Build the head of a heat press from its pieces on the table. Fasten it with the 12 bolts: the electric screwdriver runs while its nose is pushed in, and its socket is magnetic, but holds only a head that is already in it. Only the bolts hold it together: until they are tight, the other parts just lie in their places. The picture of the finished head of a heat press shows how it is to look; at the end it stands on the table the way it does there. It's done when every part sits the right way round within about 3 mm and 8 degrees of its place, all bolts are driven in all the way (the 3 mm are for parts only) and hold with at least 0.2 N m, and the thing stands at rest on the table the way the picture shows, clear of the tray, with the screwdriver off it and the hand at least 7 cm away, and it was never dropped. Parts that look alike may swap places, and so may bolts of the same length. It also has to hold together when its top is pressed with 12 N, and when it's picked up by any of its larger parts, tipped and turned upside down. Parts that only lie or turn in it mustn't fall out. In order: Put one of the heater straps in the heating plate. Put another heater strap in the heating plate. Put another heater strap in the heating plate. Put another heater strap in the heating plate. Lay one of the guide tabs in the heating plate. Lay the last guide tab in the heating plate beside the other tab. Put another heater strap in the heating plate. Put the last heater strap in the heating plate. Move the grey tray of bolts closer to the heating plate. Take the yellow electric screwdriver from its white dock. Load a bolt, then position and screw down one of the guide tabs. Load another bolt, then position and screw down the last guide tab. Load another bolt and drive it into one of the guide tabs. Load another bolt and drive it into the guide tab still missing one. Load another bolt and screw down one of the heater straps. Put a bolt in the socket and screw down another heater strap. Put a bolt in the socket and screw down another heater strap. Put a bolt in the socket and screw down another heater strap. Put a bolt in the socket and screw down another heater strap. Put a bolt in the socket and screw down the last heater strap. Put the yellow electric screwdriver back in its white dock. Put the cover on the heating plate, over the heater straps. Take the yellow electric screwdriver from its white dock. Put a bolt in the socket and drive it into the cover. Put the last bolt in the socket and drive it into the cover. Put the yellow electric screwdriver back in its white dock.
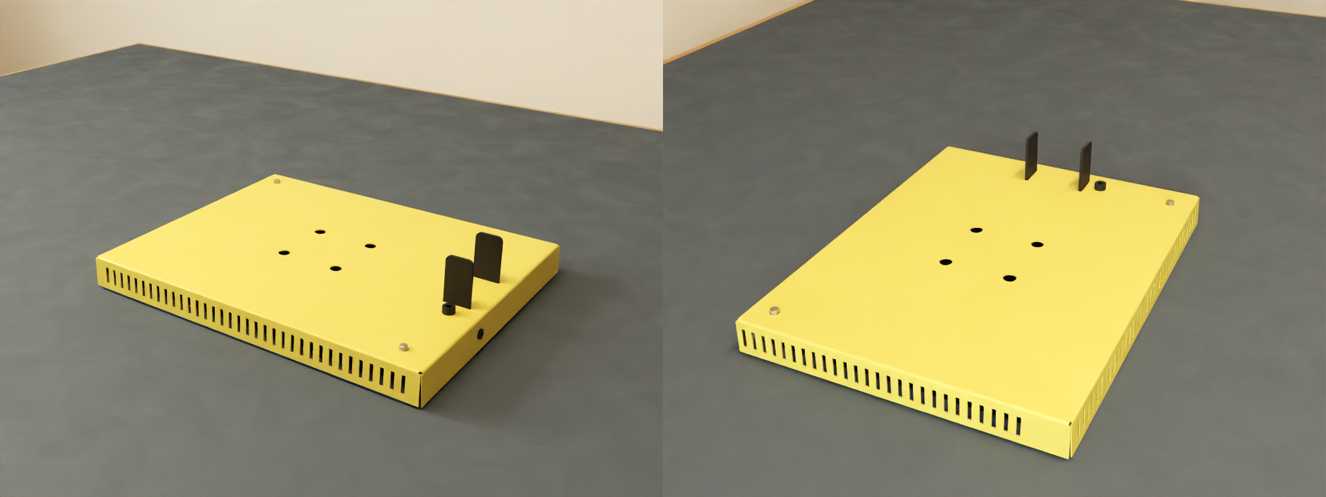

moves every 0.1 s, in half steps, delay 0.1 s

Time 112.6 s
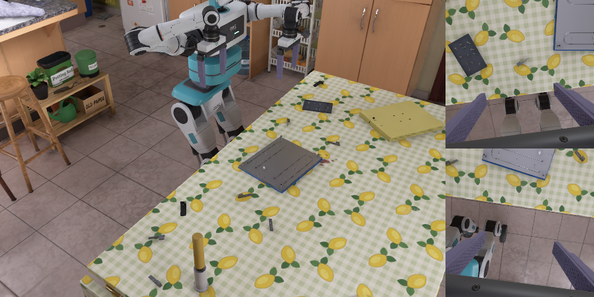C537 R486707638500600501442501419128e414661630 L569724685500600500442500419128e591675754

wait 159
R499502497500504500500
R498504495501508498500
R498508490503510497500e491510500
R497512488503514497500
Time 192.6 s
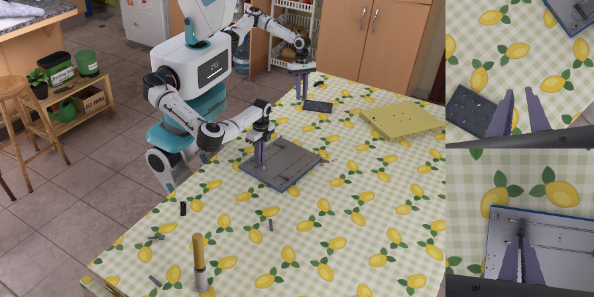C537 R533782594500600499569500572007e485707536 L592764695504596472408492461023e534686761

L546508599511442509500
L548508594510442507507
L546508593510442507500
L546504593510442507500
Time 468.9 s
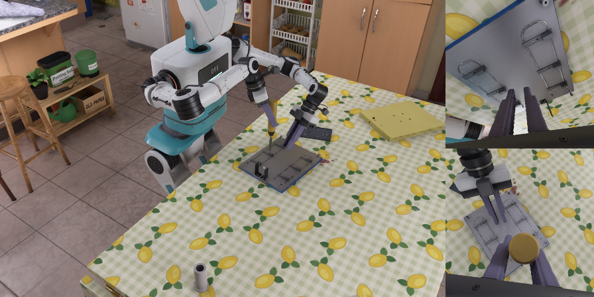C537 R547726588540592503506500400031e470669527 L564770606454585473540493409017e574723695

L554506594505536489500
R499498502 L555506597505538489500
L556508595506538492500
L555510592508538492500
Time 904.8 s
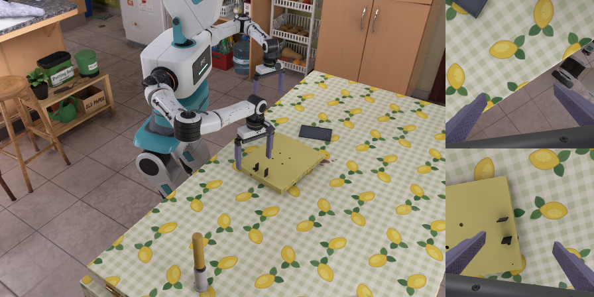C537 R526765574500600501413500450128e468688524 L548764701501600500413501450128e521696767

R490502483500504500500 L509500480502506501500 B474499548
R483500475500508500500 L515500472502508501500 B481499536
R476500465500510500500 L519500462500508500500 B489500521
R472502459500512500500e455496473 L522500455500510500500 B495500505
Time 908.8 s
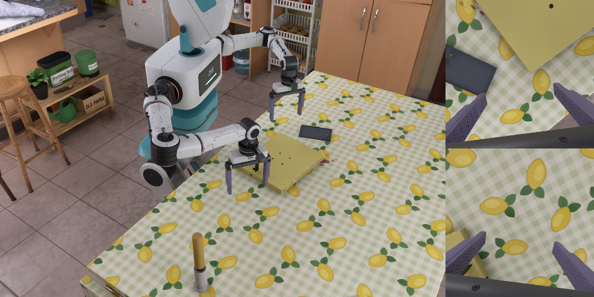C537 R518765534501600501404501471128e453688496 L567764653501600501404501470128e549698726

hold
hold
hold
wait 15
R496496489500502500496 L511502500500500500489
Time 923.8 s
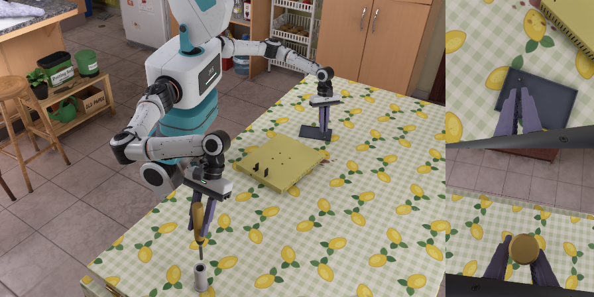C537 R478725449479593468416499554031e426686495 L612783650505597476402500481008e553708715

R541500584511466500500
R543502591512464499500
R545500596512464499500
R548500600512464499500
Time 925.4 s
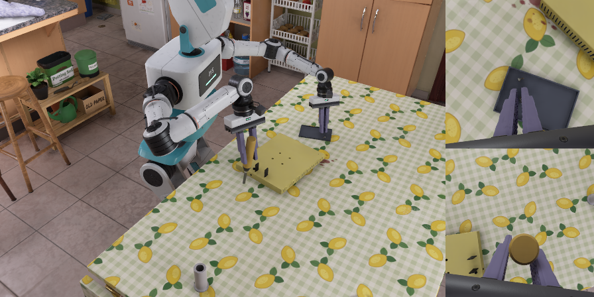C537 R520725528513598483415502447031e451679496 L612784650505597476402501481008e553709716

R543494596501462494500
R545494601501462494500e571480527
R544496598499462493500
R544500594497464492500
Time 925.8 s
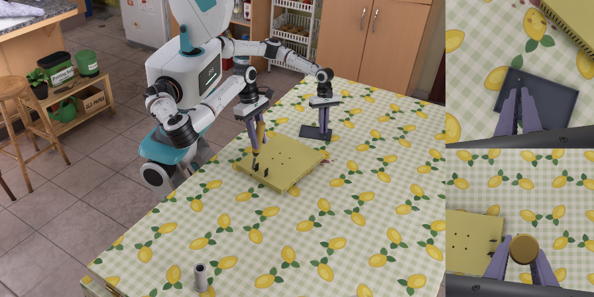C537 R530724549521597487434505425031e466676501 L612784650505597476402500481008e553708716

R544502592497464492500
R546500593497462492500
R545500595495462491500
R544498592495464491500e560486553
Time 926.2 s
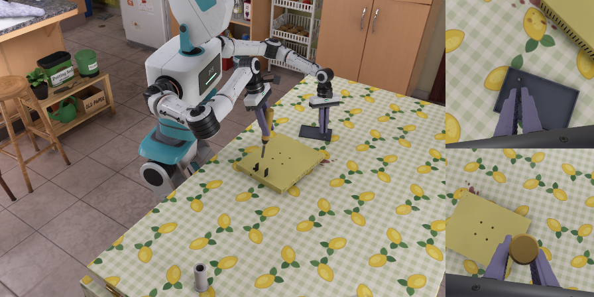C537 R540724570530595491458505409031e482674509 L612784650505597476402501481008e553708716

R543496589495466491500
R543496585493466490500
R536498571495472491500
R526498551496480494500
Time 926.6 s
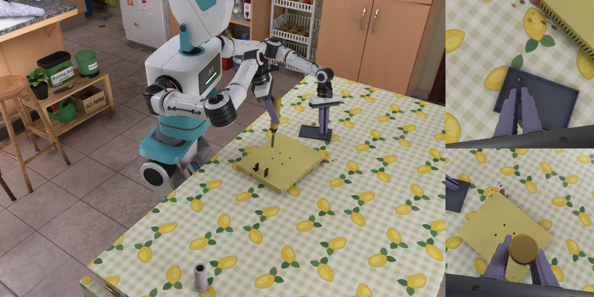C537 R550724589537593495483501401031e495671522 L612784650505597476402501481008e553708715

R513496525
R505496509501496498500
hold
hold
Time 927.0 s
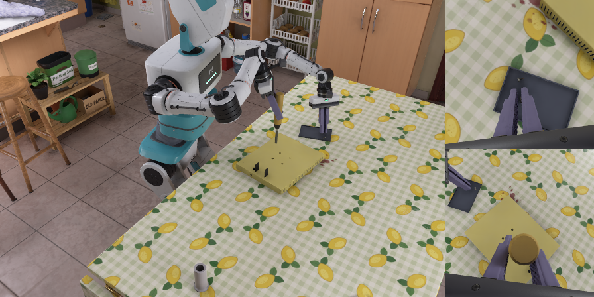C537 R552724594539592497490501400031e499671527 L612784650505597476402501481008e553708716

hold
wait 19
L500502500
L501508498
L501512498
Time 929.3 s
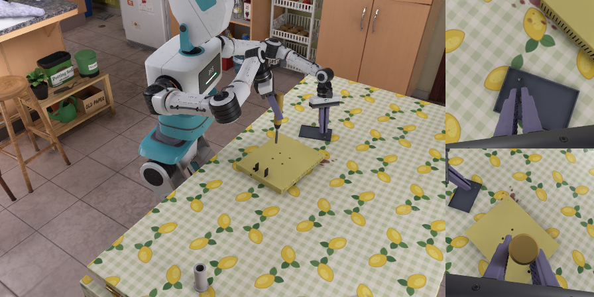C537 R552724594539592497490501400031e498671526 L612784650505597476402501481008e553708715

L501514498
L500510500
hold
L500504500
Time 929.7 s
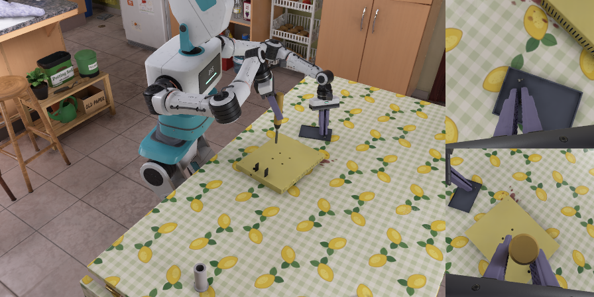C537 R552724594539592497490501400031e498671526 L613786649505597476402500481008e553709715

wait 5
L500504500500500500492
hold
hold
hold
L499502502
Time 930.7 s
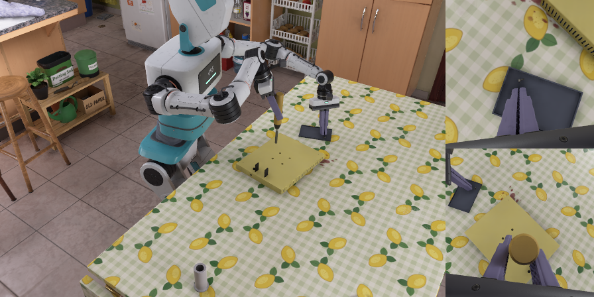C537 R552724594539592497490501400031e498671526 L613786649505597475402501481002e553709715

L499498502
L500492500
L501484498
L500482500
L498490499
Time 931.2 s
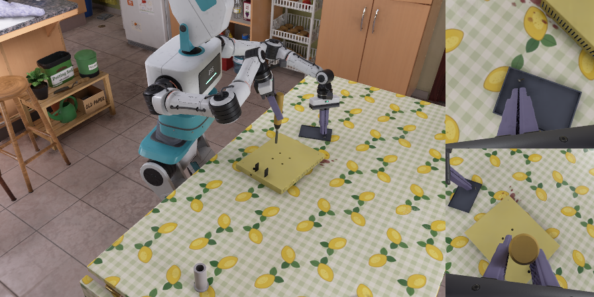C537 R552724594539592497490501400031e498671526 L613785649505597476402501481002e553709715

hold
hold
hold
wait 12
R503498508 L498488499499498502500
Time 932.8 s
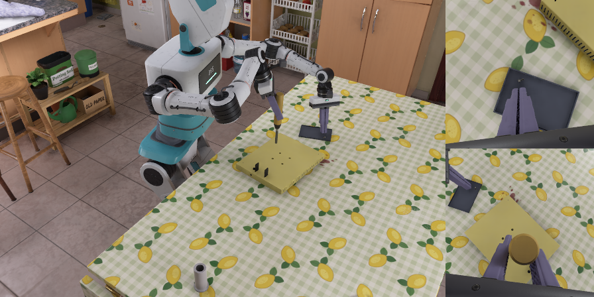C537 R552724594539592497490501400031e498671526 L612784649505597476402500481002e553708715

R509498519 L495470498497494503500
R515500531 L485464489494482508500
R515502540 L473472477488466517500
R512510532 L461486470482452525500
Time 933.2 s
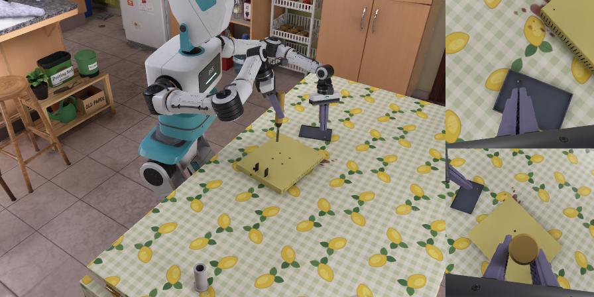C537 R554724598539592497490501400031e501671530 L611779648504596473403497474002e553707717

R507520518 L452494465479442532500
R501518507 L447496461479438537500e486504522
L447496461480438539500
L446496463481438542500
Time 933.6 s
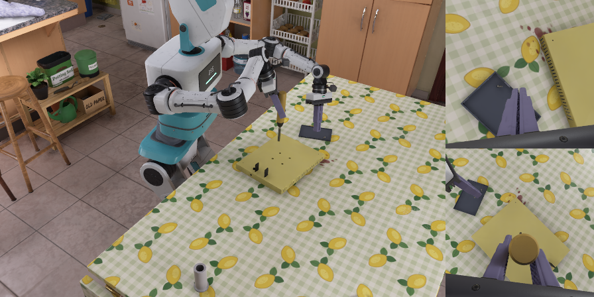C537 R556728602539592497490501401031e504672534 L601776641497592461426471440002e551708721

L444494464483440547500
L443490461484442550500
L445490462486444551500
L446492463488446552500
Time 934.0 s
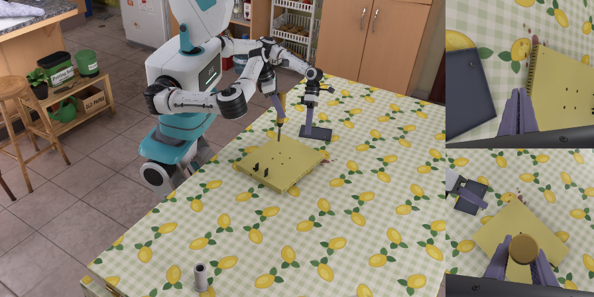C537 R556728603539592497490501400031e504672534 L589775633488583446474445421002e547710725

R500498500 L447496461489446554500e490506513
L447498461489448559500
L447498461491452560500
L447496461493456560500
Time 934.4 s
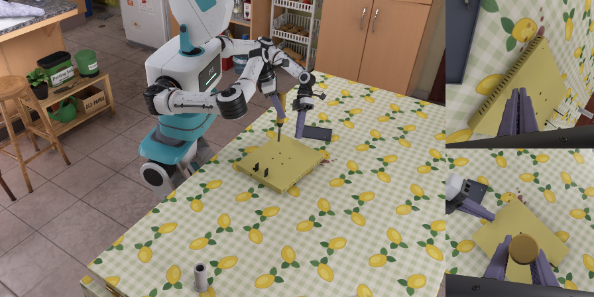C537 R556728602539592497490501400031e504673534 L577774624481572433531440426002e545712728

L447492461494458563500
L449490462495458566500
L449492462497462566500
L450492460498468563500
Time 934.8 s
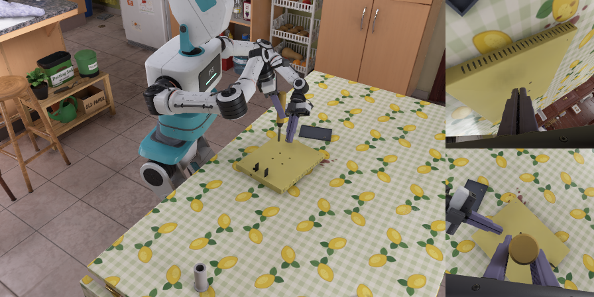C537 R556728602539592497490501400031e504673534 L566773616474558423577465447002e543715729

L452492459500474555500e501510492
L464486462499482537500
L479480464499492517500
L487484475499498506500
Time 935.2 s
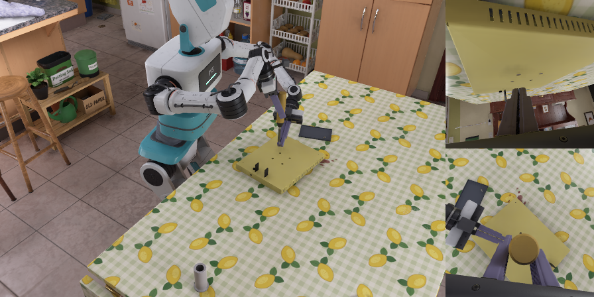C537 R556728602539592497490501400031e504672534 L556771607469546417593499464002e543718727

L496492489
hold
hold
L500498500
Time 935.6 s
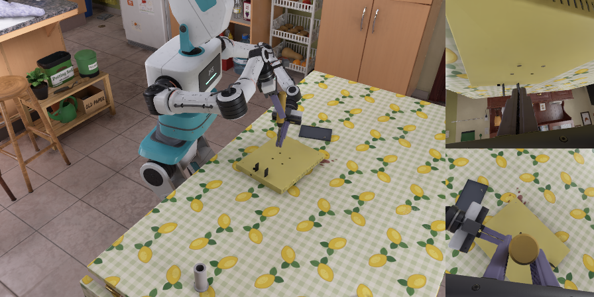C537 R556728603539592497490501400031e504672534 L554769604468545417594502465002e544718725

hold
L500500500
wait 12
L500498500
L498496499
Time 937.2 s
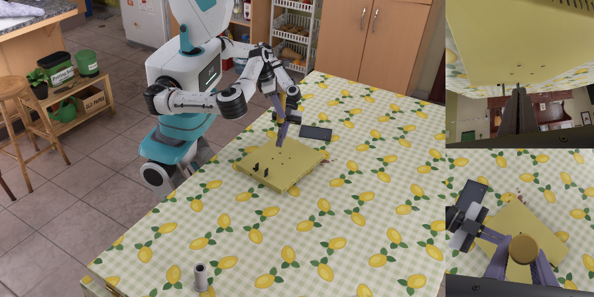C537 R556728602539592497490501400031e504672534 L554768604468545417594502465002e544718725

L497494497
L499492497
R500498500500506500500 L499490497
R499498497500528500500 L500488500
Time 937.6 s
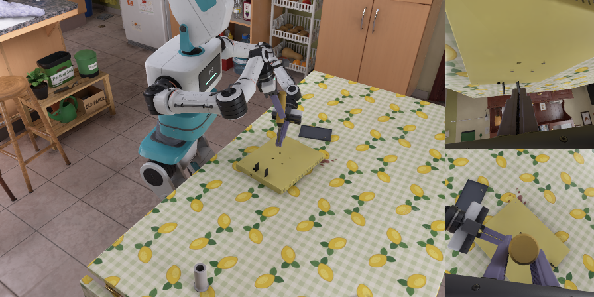C537 R556728602539592497490501401031e504672534 L554767604468545417594502465002e544718725

R498500495500550500500 L501490503
R498500495498558499500 L501492503
R498502495498558499500
R497504497500558500500e515486546
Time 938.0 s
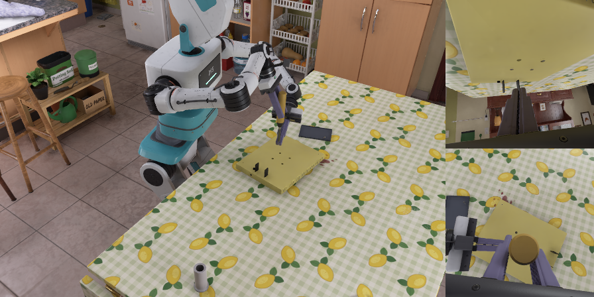C537 R556728601535592483455500411031e507670541 L554766604468546417594502465001e544717726

R495504496500560500500e508472547
R495502496500560500500e503468547
R497502497501558498500e499468546
R496504498501558498500e500474544
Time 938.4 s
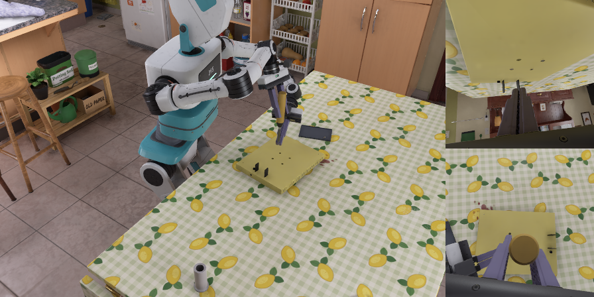C537 R555728600524592469420500440031e509665552 L554766604468546417594502465001e545717726

R495502498500558500500e499476546
R495502498500558500500
R496504498501554498500
R498504499501532498500
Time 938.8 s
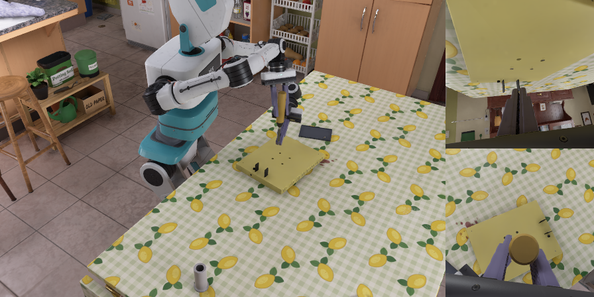C537 R554728600508592462402500480031e509660562 L554766604468546417594502465001e545716726

hold
hold
hold
hold
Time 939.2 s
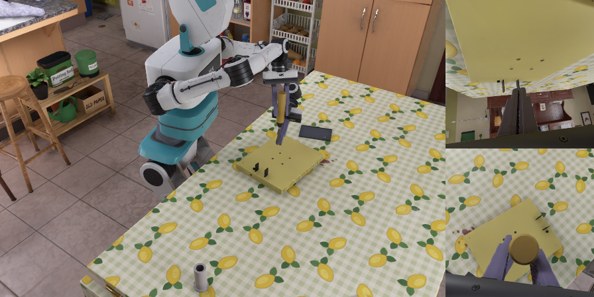C537 R554728600505592461401501490031e510661564 L554765604469546417594502465001e544716726

hold
hold
R500504500500496500500
R502504501500480500500
R504502502500462500500
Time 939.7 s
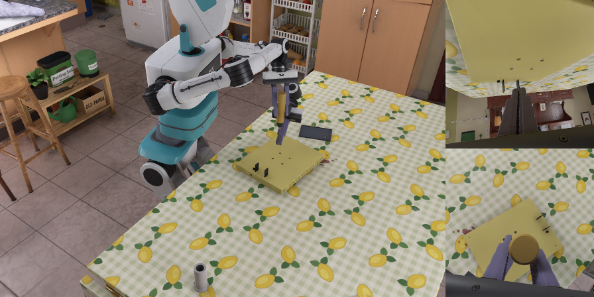C537 R554728600506592461401501487031e510661564 L554766604468546417594502465001e544716726

R504502502500452500500e491488472
R504502502500450500500
R504502502500452500500
R504502502499454502500
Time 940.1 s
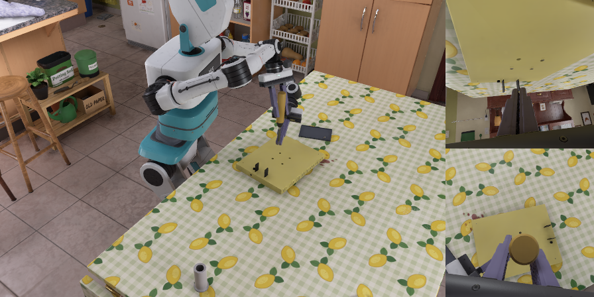C537 R555728600519592465411501454031e508659558 L554765604468546417594502465001e544716726

R502502501499470502500
hold
hold
R500502500500498500500
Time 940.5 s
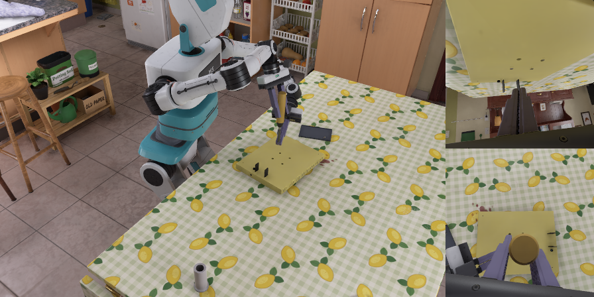C537 R555728600524592469420501440031e507658554 L554765604468546417594502465001e544716726

hold
hold
hold
hold
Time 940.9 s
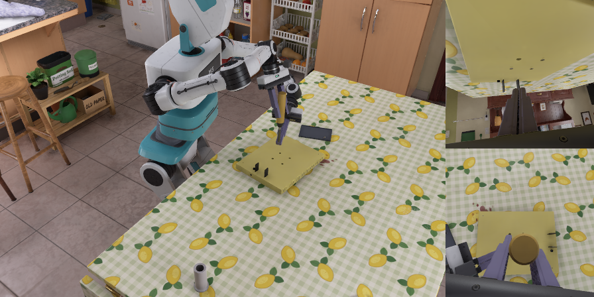C537 R555728600525592469421501439031e507659554 L554765604468546417594502465001e544716726

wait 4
L500500500500500500514
L500500500500500500508
hold
hold
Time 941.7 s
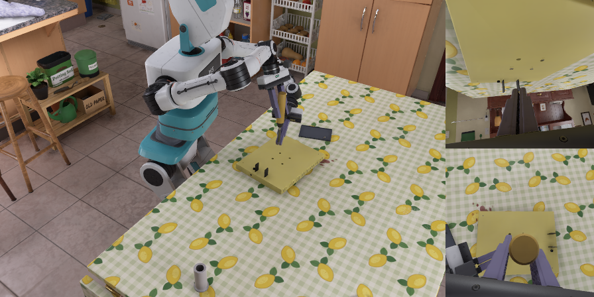C537 R555728600525592469421501439031e507659554 L554766604468546417594501465002e545716726

L499502502
L504512515
L514526528502500496500
L538532543513504482500
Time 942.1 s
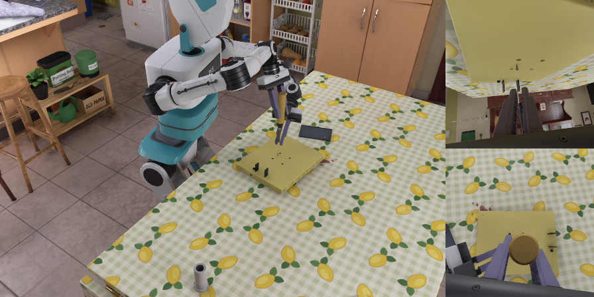C537 R555729600524592469421501439031e507659554 L555766605468546417594501465009e544717726

R502498501 L563534554527508464500
R515500500501490503500 L581526558537514451500
R533502504503478503500 L592520558544518445500e530448483
R556506507503464503500 L600514560549522445500
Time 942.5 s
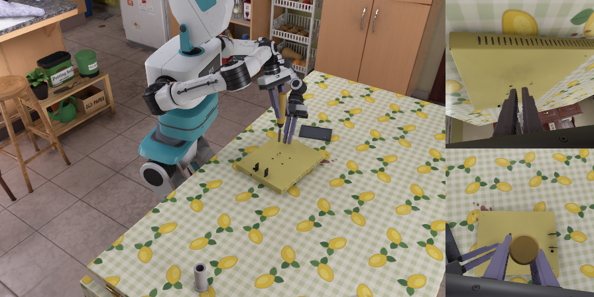C537 R557729601525592470423500437031e507659554 L567773616477565428590485458009e545711727

R570510509503452503500 L602510561551526448505
R581512510503444503500 L604508562556530453500
R585510510504442502500 L604504562559532456500
R589508511503440499500 L603502559559532461500e537466431
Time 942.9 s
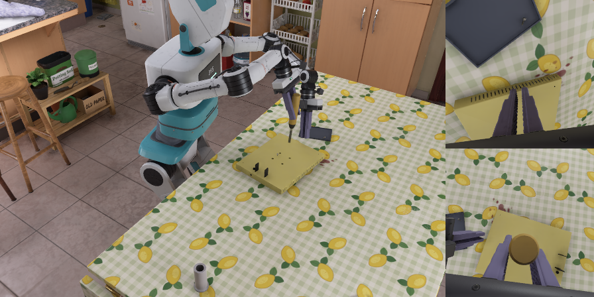C537 R571731602530594482448500414031e509665552 L589775629498592460570473434009e553702719

R592508515501440494500 L597504556559532465500
R590512514500442491500 L585512551553528473500
R585520510500446491500 L566522543544522480500
R565530507499458493500 L539534526529514489500
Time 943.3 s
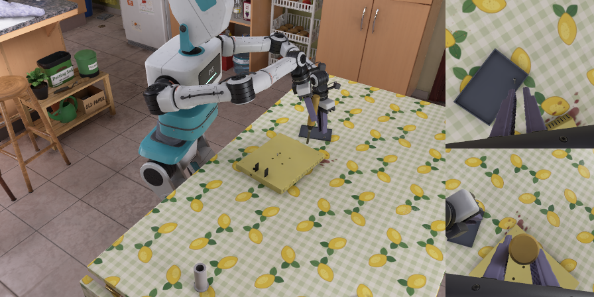C537 R591734605536593497490501400031e512672554 L611776640518598499547491412014e559697704

R541540507500472496500 L513540510513508495503
R519540506500486496500 L501528503
R506534505 L498510499
R499518502
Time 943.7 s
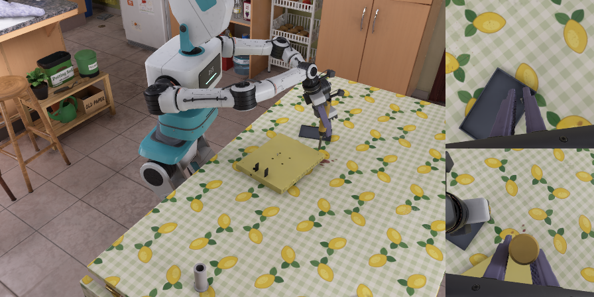C537 R601743606539592506513501401031e514680557 L616783644524597511540501408014e561700698

L498500499500500500503
L500500500500500500495
R499498502
hold
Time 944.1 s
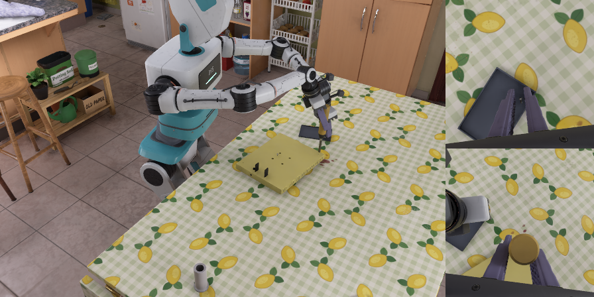C537 R601745606539592506513500401031e514681556 L616783644524597511540500408017e561700698

hold
hold
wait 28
L498504499
R498500499 L496512500
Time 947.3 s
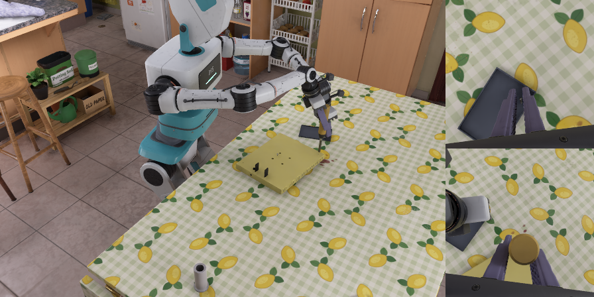C537 R601745606539592506513500401031e514681557 L616783644524597511540500408012e561700698

R500502500 L494516499
R501504498 L498514499
L500510500
R500500500
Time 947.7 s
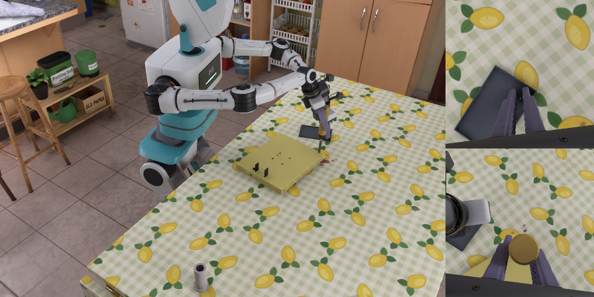C537 R601746606539592506513500401031e514682557 L615786644524597511540500408012e561701698

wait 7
R500498500
R501500498
hold
hold
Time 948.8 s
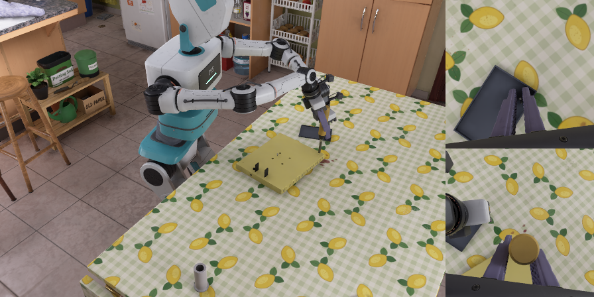C537 R601747606539592506513500401031e514682557 L615786644524597511540500408012e560701698

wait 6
R499500502
R499502502
hold
hold
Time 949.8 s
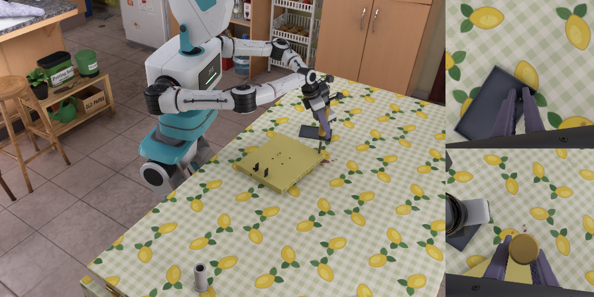C537 R601747606539592506513500401031e514682557 L615786644524597511540500408012e560701698

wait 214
R498496499
R498492499
R501488498
R500488500
R500486500
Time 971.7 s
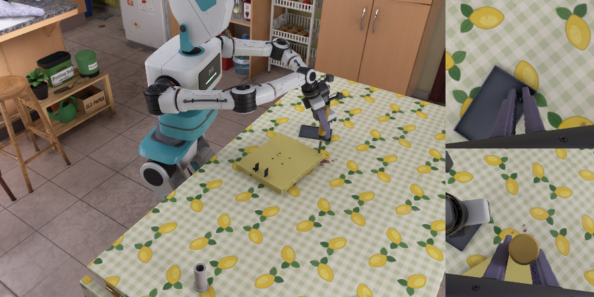C537 R601746606539592506513500401031e514682556 L615786644524597511540500408012e560701698

R500486500
R500486500
R498488499
R498488499
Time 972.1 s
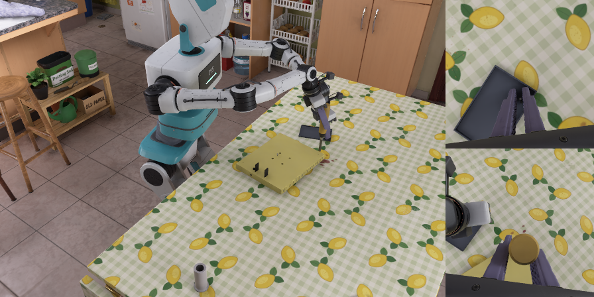C537 R601743606539592506513500401031e514681556 L615786644524597511540500408012e560701698

R500490500
hold
hold
hold
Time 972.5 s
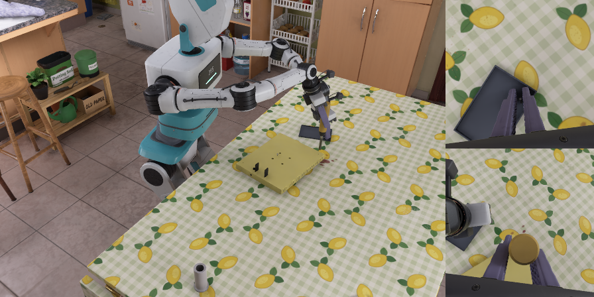C537 R601742606539592506513500401031e514680556 L615786644524597511540500408012e560701698

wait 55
R495496496 L500496500
R485494485 L499478502e501482503
R470490469 L495458498
R450486456 L477448483499500502500
R437484446 L458448466498500504503
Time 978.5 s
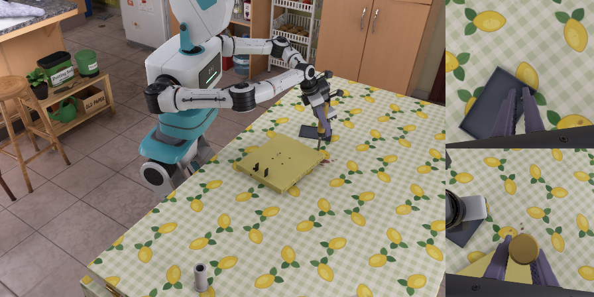C537 R599741603540592505513500401031e512678551 L615783644524597511540500408012e561698699

R430482441 L439454451498500504500
R428480440 L424466444498500505500
R427482442 L419472440498500505495e507486475
R429484442 L422472439499500506494
